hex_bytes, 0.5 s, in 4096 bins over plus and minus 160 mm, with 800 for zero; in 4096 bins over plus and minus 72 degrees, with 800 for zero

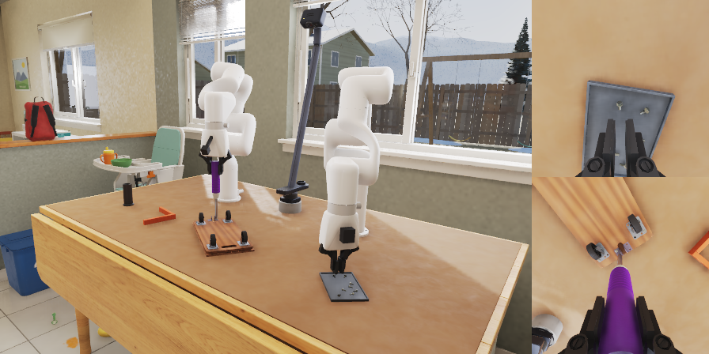R -187 276 1411, 0 100 1, -97 0 25, 31. L 207 448 955, 0 100 0, 97 0 23, 10. Camera 500, 0 21 98, 100 -2 0

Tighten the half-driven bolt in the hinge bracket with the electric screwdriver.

7F27ED804800800800FFF800800800800800800E36
